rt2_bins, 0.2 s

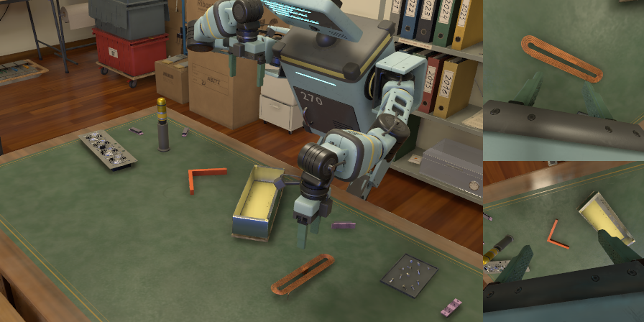R 424 -83 352, 0 0 -100, 0 100 0, 110. L 688 400 135, 4 0 -100, -97 -24 -4, 66. Base. Camera 1554 1016 918, -62 -61 -48, -71 71 2

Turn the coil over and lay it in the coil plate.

0 128 128 128 128 128 128 0 128 128 123 132 125 63 102 128 128 128
